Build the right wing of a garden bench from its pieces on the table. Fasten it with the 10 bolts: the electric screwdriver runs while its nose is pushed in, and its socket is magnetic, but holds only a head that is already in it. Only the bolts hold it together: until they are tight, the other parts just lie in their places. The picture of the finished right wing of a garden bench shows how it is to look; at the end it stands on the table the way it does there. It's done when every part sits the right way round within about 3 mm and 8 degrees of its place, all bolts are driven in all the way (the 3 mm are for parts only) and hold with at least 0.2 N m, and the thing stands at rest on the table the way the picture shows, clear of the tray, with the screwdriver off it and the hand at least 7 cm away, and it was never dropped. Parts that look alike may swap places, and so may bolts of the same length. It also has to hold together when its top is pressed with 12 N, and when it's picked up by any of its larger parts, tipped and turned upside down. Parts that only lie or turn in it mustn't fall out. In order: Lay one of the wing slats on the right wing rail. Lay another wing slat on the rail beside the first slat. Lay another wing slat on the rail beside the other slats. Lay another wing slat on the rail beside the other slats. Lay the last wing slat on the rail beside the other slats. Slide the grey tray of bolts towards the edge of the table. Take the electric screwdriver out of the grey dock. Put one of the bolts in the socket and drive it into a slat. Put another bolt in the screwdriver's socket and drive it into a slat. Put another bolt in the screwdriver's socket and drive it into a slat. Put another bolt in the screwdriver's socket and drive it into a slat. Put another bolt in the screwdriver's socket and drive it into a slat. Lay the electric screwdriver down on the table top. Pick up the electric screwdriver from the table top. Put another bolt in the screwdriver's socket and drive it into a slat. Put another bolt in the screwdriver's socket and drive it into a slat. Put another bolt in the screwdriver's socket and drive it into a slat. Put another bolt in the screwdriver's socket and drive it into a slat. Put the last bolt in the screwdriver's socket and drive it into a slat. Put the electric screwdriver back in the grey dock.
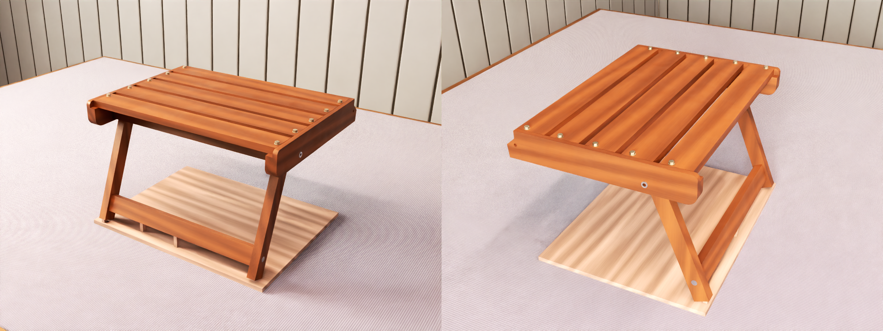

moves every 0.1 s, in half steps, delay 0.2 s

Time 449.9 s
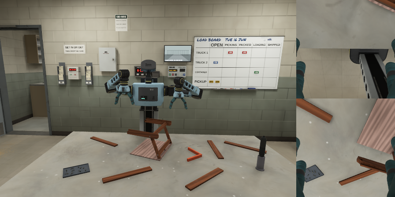C510 R453567581500600500600500495112t519434631i519566631m481566631r481434631e414545639 L561583607500600500400500505112t519566631i519434631m481434631r481566631e612560654

R499500503 L499498503
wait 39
Rt500511500i500490500m500490500r500510500 Lt500489500i500511500m500511500r500489500
Rt500512500i500488500m500488500r500512500 Lt500488500i500512500m500512500r500488500
Rt500511500i500489500m500489500r500511500 Lt500489500i500512500m500511500r500488500
Rt500510499i500490499m500490499r500510499 Lt500489499i500511499m500511499r500489499
Rt500511500i500489500m500489500r500511500 Lt500489500i500511500m500511500r500489500
Rt500511500i500489500m500489500r500511500 Lt500488500i500511500m500511500r500489500
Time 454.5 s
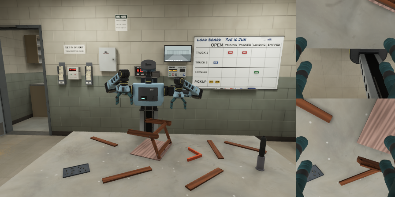C510 R453567581500600500600500495092t519446631i519555632m481555632r481445632e414545639 L561583607500600500400500505092t519554631i519446631m481445631r481554631e612560654

Rt500512500i500488500m500488500r500512500 Lt500488500i500512500m500512500r500488500
Rt500512500i500489500m500489500r500511500 Lt500488500i500512500m500512500r500488500
Rt500511500i500489500m500489500r500511500 Lt500490500i500511500m500511500r500489500
Rt500505500i500490500m500490500r500510500 Lt500495500i500505500m500505500r500495500
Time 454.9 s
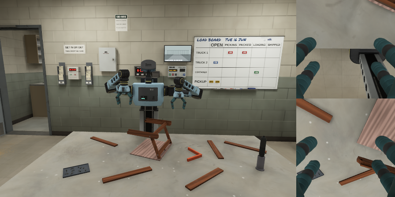C510 R453567581500600500600500495066t519460631i519542631m481542631r481458631e414545639 L561583607500600500400500505065t519540631i519458631m481458631r481542631e612560654

Rt500504500i500495500m500495500r500505500 Lt500497500i500505500m500505500r500495500
Lt500498500
Rt500507499i500492499m500492499r500508499 Lt500493498i500511498m500511498r500489498
Rt500501500i500498500m500498500r500502500 Lt500487497i500519496m500519496r500481496
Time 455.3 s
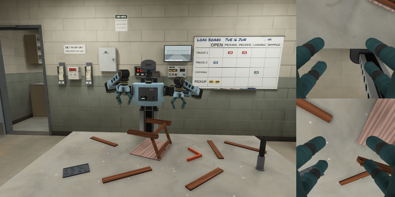C510 R453567581500600500600500495049t519467631i519533631m481533631r481467631e414545639 L561583607500600500400500505051t519533631i519465631m481465631r481535631e612560654

Rt500499500 Lt500501500i500501500m500501500r500499500
Ri500502500m500502500r500498500 Li500495501r500505501
hold
hold
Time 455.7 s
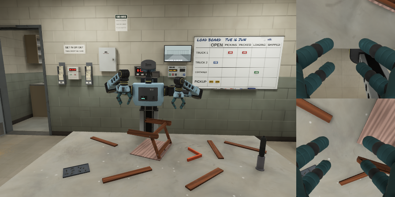C510 R453567581500600500600500495044t519470631i519530631m481530631r481470631e414545639 L561583607500600500400500505032t519526630i519477630m481477630r481523630e612560654

hold
hold
Lm500499500
hold
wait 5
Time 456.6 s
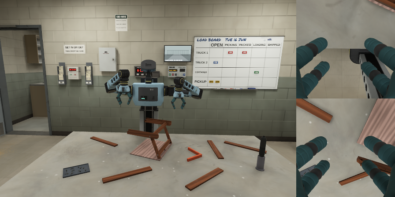C510 R453567581500600500600500495046t519469631i519531631m481531631r481469631e414545639 L561583607500600500400500505046t519531631i519469631m481469631r481531631e612560654

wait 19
L499500503
L494502502500504504500
L488508503500508511500
L479514502501514517500e501522502
L473520503502520525500e502534504
R499498503 L467522503499526535500e503544507
Re500496500 L461524505498530542500e507550517
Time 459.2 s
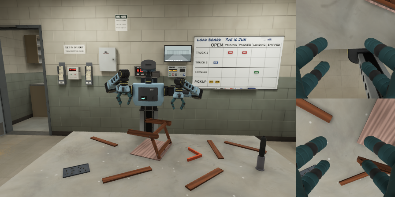C510 R453567581500600500600500495046t519469631i519531631m481531631r481469631e415545638 L559585607493600500401493510046t519531631i519469631m481469631r481531631e613563654

L458524504494532548500e508554525
L460520504490532554500e509556533
L466518501484530556500e512558540
L473512498479526559500e514558548
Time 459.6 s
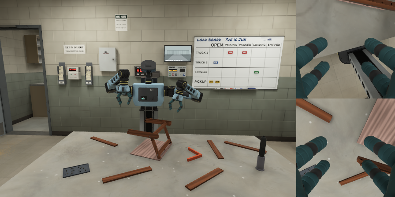C510 R453567581500600500600500495046t519469631i519531631m481531631r481469631e414544639 L552589607469595502409469528046t519531631i519469631m481469631r481531631e614572658

L482504494472522557500e514554555
L495498489467516555500e514548564
L507494486462510550500e513540568
L519492483460504545500
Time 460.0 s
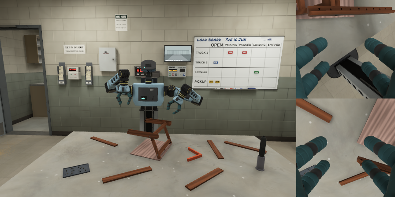C510 R453567581500600500600500495046t519469631i519531631m481531631r481469631e415545639 L547590606439579498429447547046t519531631i519469631m481469631r481531631e617581667

L527490482457498537500
L535488481454494530500e513516568
L542486480455490521500e514504566
L544484482456490514500e515494561
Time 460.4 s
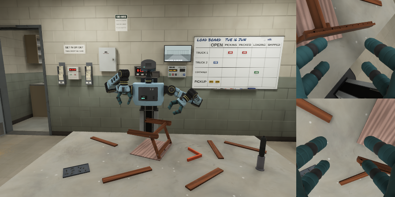C510 R453567581500600500600500495046t519469631i519531631m481531631r481469631e414544639 L550588603421558483445444562046t519531631i519469631m481469631r481531631e619586680

L543484484460488508500e513490553
L540484488465488504500e510486546
L535486490470490502500e509486537
L528488490476492499500e507484527
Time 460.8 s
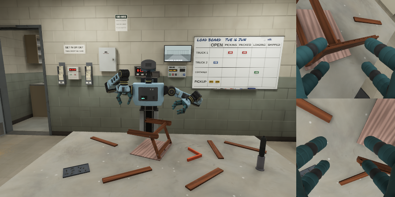C510 R453567581500600500600500495046t519469631i519531631m481531631r481469631e414544639 L557586599418546467446455571046t519531631i519469631m481469631r481531631e621586688

L521492493482494499500e506486519
L514494496487496499500
L506496500
L501496502497498499500
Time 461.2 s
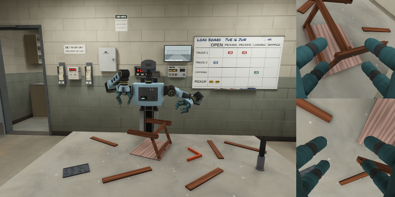C510 R453567581500600500600500495046t519469631i519531631m481531631r481469631e415544639 L563583597420539455442466574046t519531631i519469631m481469631r481531631e622583694

hold
hold
hold
hold
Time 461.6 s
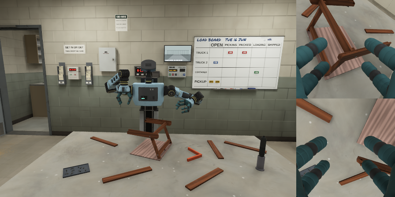C510 R453567581500600500600500495046t519469631i519531631m481531631r481469631e415544639 L563583596420538453441468574046t519531631i519469631m481469631r481531631e622584694

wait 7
R502502504499500498500
R510508504500494489500
R533522506502488473500
R558534510504478453500
R588540518507472430500e475560502
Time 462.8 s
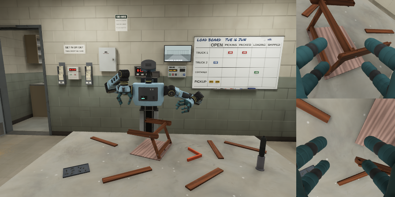C510 R456568581506600500600494498046t519469631i519531631m481531631r481469631e414546638 L563583596420538453441468574046t519531631i519469631m481469631r481531631e622584694

R610530530508470406500
R618504539507474382500e453592517
R610466545508484362500 Le504498498
R582420541510500348500e439616547
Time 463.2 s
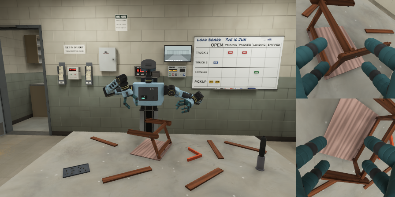C510 R474574585551585509585448512046t519469631i519531631m481531631r481469631e408558639 L563583596420538453441468574046t519531631i519469631m481469631r481531631e622583694

R534376525516518342500e437618563
R470354502524538340500e436616581
R404354473536556346500e436610596
R345380445549572358500e438598610
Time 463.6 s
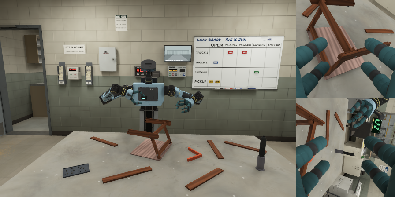C510 R484555590599514508514401503046t519469631i519531631m481531631r481469631e398577649 L563583596420538453441468574046t519531631i519469631m481469631r481531631e622583694

R306428429563580376500e442580622
R291486425579580398500e448560626
R303546433591574421500e454538623
R335596452599564441500
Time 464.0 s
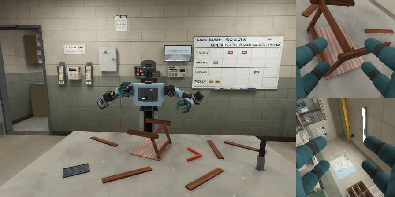C510 R455538579576450459440422484046t519469631i519531631m481531631r481469631e387590668 L563583596420538454441468575046t519531631i519469631m481469631r481531631e622583694

R379634475603550461500
R422654500603536477500e469490591
R461658525598522490500e473478574
R492650544590510497500e477476559
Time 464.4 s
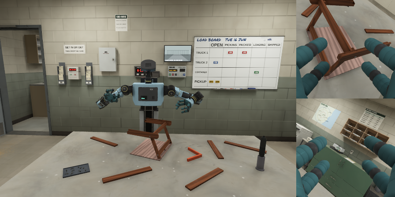C510 R431557571544472414415455471046t519469631i519531631m481531631r481469631e380591687 L563583597420538454441468574046t519531631i519469631m481469631r481531631e622583694

R512630556577500503500e482474546
R519604555562496504500e485474532
R517574547545494505500e490478522
R513544531528494504500
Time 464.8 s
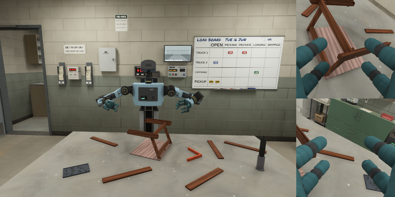C510 R431581579540514410414473457046t519469631i519531631m481531631r481469631e376587696 L563583596420538454441468575046t519531631i519469631m481469631r481531631e622583694

R507520517
hold
hold
hold
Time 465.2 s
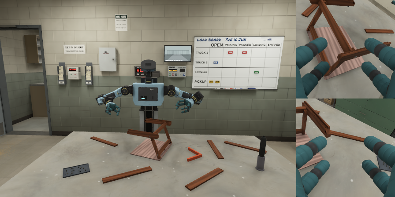C510 R432587582542525413415476452046t519469631i519531631m481531631r481469631e375585698 L563583596420538453441468574046t519531631i519469631m481469631r481531631e622583694

hold
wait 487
R497496508502500499500 L504502500497498499500
R496490512504498498500 L512508497497496499500
R491478525505496496500 L526518494497490497500
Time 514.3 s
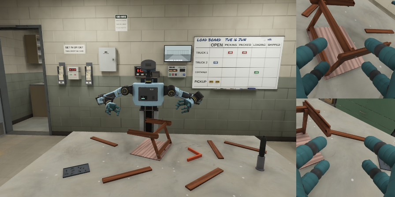C510 R432587582542526413415477452046t519469631i519531631m481531631r481469631e375585698 L563583596420538453441469574046t519531631i519469631m481469631r481531631e622583694

R490464539508492494500e486458530 L541530489494484496500
R486448556511488491500 L558544484491478495500
R485434569515484489500 L572554481489472494500
R480424578517482489500 L581562477488468492500
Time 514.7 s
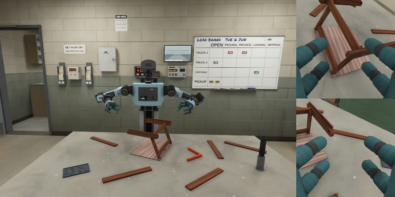C510 R431582588546528416417482448046t519469631i519531631m481531631r481469631e373580702 L570588594425538446435472570046t519531631i519469631m481469631r481531631e621587697

R480422582517480489500 L586564473487464490500
R482428577517482489500 L588566472489464489500e484526530
R485436567515484489500 L588566472487464490500
R487448553511486491500 L588566472487464490500
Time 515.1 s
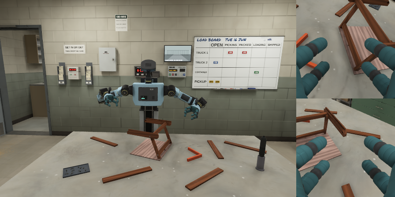C510 R427569601556533424421493439046t519469631i519531631m481531631r481469631e376586708 L584598589439537430421480558046t519531631i519469631m481469631r481531631e617593703

R491462541508490494500 L588566472487462490500
R496476526505494496500 L589564474487462490500
R497488514 L589564474487462490500
L590566471487462490500e481526497
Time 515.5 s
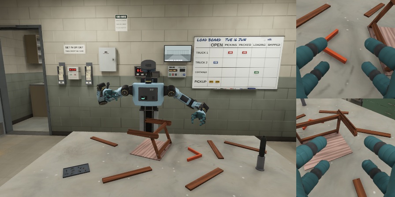C510 R426562608562534430425500434046t519469631i519531631m481531631r481469631e377587708 L600610584457534416410488542046t519531631i519469631m481469631r481531631e614598705

L589566469487464490500
L585568471487464490500
L582568472490466491500
L567568474491470493500
